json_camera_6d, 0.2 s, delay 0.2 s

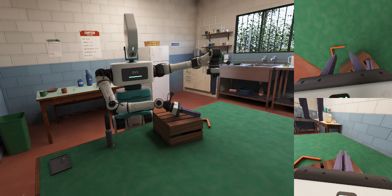R 325 104 1046, 96 26 -13, -20 27 -94, 6. L 454 -42 1143, 5 96 26, -20 27 -94, 53. Base. Camera 555, -5 -96 -26
{"right": {"position": [0.325, 0.104, 1.046], "rotation": [0.212, -0.926, -0.313, -0.198, 0.273, -0.941], "gripper": 0.006}, "left": {"position": [0.454, -0.042, 1.143], "rotation": [0.979, 0.000, -0.203, -0.195, 0.270, -0.943], "gripper": 0.053}, "base": [0.000, 0.000, 0.000]}

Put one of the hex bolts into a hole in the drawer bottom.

{"right": {"position": [0.326, 0.108, 1.046], "rotation": [0.220, -0.924, -0.313, -0.202, 0.271, -0.941], "gripper": 0.000}, "left": {"position": [0.454, -0.042, 1.142], "rotation": [0.979, 0.000, -0.203, -0.195, 0.270, -0.943], "gripper": 0.053}, "base": [0.000, 0.000, 0.000]}
